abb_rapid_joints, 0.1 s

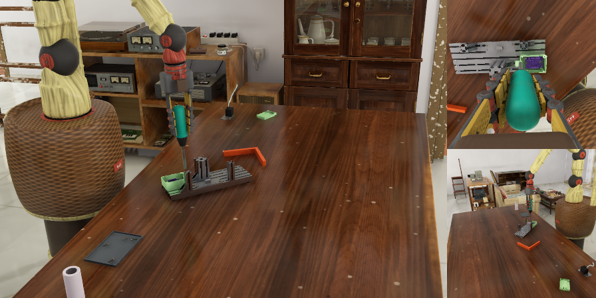R joints 7 -3 38 108 0 37 41, 471 -52 222, 1 0 -100, -75 -67 -1, 36. Torso joints 247. Base. Camera 1083 -1502 809, -29 87 -39, 95 29 -4
MoveAbsJ [7.0,-3.2,37.6,107.6,0.3,37.0,40.7], vmax, fine, tool0;
g_MoveTo 35.7;
Set_torso [246.7];
Set_base [0.0,0.0,0.0];

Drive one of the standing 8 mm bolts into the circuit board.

MoveAbsJ [4.2,-7.2,36.3,109.3,5.6,36.6,39.5], vmax, fine, tool0;
g_MoveTo 0.1;
